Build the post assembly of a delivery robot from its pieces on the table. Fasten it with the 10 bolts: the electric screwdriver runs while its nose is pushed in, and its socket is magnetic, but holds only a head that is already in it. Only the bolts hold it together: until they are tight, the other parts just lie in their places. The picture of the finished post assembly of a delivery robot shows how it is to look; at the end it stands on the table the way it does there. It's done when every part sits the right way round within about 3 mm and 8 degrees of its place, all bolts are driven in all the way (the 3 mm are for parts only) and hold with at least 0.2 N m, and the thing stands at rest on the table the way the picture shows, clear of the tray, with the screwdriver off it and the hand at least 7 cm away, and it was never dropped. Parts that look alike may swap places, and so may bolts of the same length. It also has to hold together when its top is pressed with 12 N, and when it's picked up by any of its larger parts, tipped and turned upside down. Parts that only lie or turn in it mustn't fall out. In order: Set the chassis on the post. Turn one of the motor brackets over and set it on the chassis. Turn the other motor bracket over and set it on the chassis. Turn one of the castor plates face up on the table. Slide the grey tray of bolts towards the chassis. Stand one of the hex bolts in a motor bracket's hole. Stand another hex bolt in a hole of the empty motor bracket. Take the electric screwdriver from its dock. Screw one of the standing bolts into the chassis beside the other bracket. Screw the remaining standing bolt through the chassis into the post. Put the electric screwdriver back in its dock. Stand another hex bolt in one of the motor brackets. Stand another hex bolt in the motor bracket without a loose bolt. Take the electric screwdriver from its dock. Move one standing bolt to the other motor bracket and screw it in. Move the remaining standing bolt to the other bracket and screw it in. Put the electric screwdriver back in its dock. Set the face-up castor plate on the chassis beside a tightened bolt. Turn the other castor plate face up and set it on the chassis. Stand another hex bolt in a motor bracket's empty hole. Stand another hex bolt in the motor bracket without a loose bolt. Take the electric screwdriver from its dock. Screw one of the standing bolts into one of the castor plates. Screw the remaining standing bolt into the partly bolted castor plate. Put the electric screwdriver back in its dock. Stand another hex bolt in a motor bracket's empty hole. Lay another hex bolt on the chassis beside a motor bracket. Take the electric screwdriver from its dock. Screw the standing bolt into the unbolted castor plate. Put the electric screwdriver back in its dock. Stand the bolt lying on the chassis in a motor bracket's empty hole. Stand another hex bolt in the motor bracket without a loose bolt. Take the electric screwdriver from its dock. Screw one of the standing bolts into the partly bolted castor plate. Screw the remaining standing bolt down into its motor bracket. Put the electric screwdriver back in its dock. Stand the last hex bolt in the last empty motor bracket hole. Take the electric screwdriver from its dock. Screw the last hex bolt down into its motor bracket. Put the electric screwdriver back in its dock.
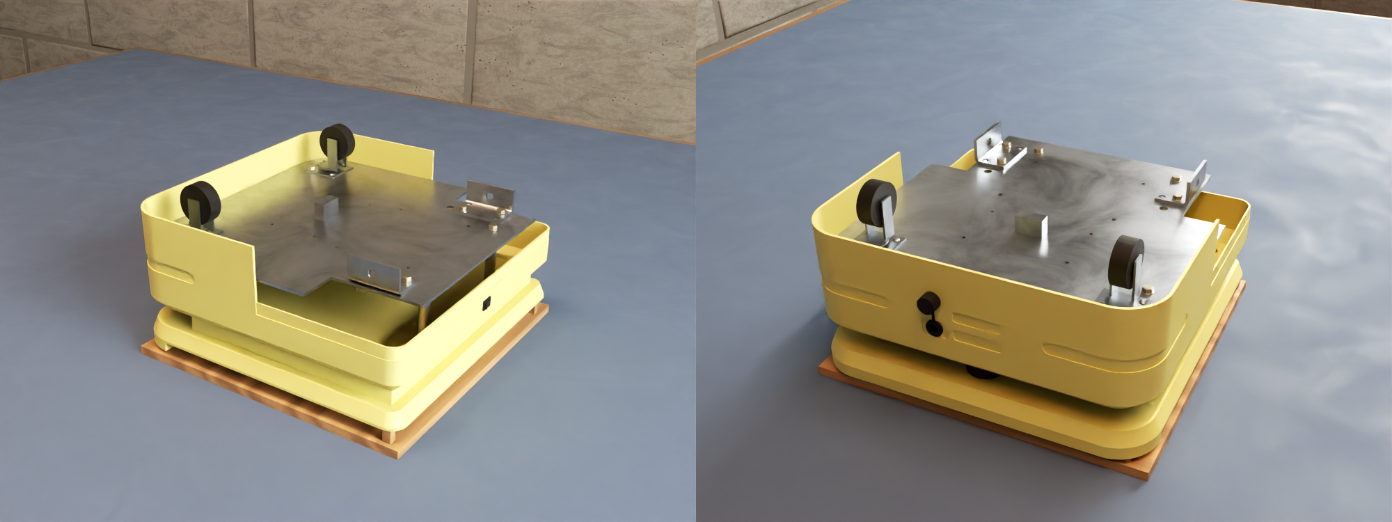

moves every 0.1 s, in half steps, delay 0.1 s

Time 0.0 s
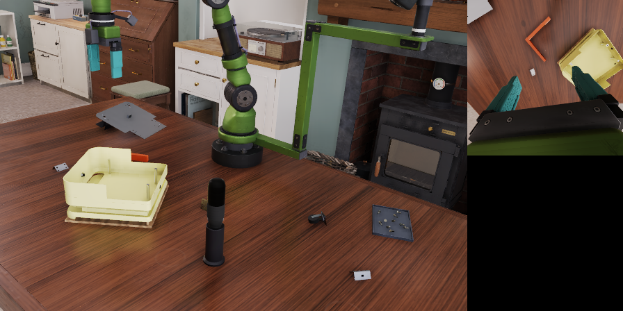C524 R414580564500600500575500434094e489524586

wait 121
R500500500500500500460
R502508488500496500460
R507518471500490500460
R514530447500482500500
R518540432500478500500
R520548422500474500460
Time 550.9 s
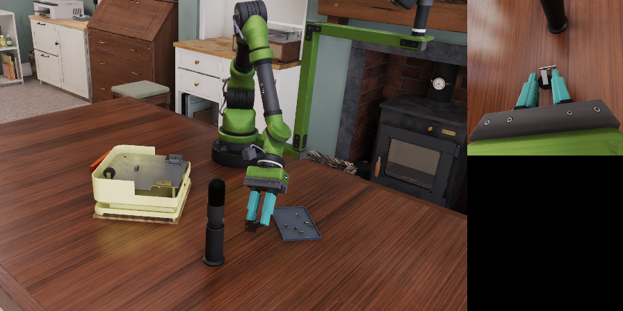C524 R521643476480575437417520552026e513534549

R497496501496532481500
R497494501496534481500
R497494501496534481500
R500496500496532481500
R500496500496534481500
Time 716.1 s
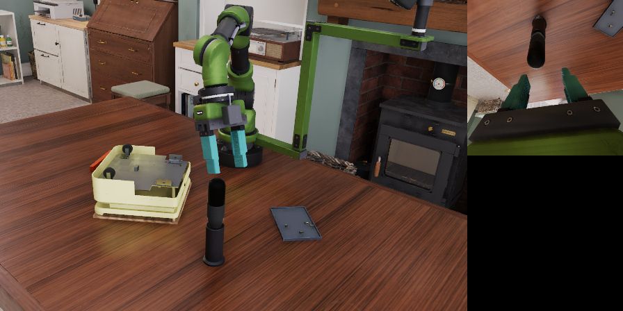C524 R503597453517594470575508565060e505537546

R552502533498470521500
R552508533498470521500
R552512531500470522465
R552514531502470522500
R550518530502470522500
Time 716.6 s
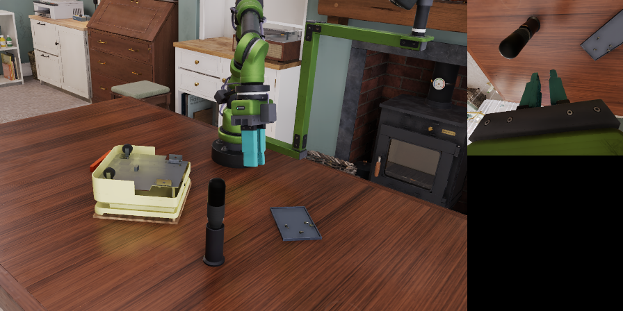C524 R517599461506596472552521583020e512532554

R550522530503470520500
R549524530503468520500
R546526531505468521500
R545528528505470521500
R545532528505470519500
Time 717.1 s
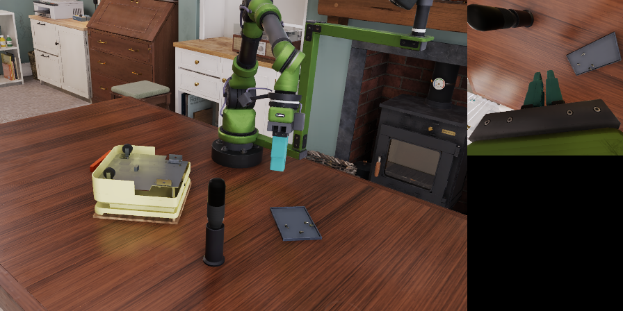C524 R530605469495597475521525594011e517530557

R545536528505470519500
R541538527507470520500
R540540524507470520500
R538542523507468520500
R536544523510468519500
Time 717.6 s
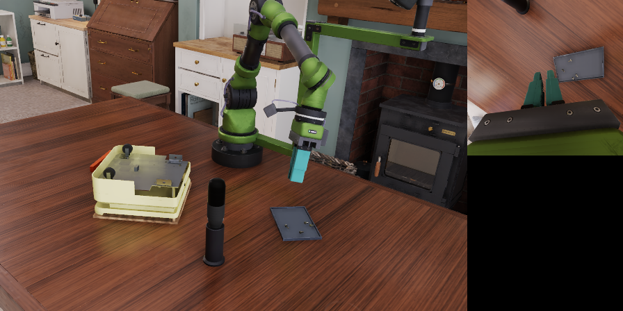C524 R541615476484596478490521597011e523531557

R533548521510470519500
R529550520510470519500
R525550518511470517500
R520548514511474517500
R515544510509478514500
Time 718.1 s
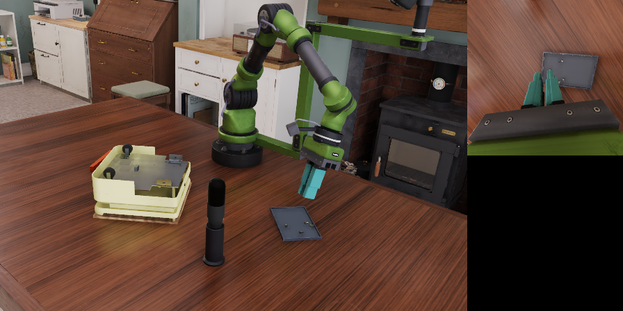C524 R549627481473594481460507591011e529535552

R510532506507484509500
R507522505504488506500
hold
R500504500
hold
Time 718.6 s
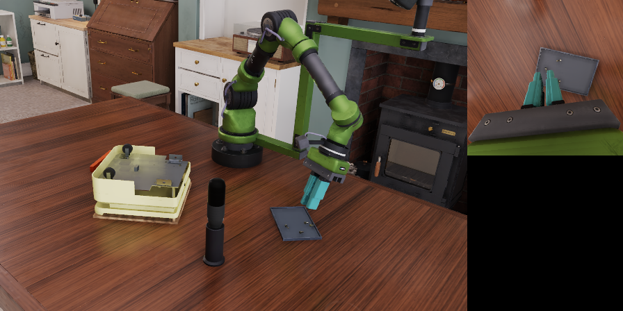C524 R551634483469593482450500586011e532539548

hold
Re481504488
hold
hold
hold
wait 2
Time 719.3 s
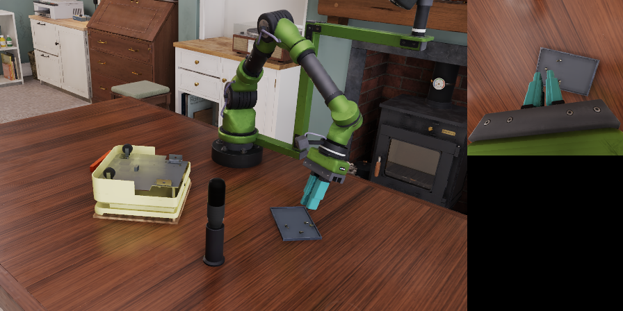C524 R551634482469593482450500587011e529539546

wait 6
R496506499
R490522494
R481540488502500501500
R478552485502498501500
R479552488
R486544492
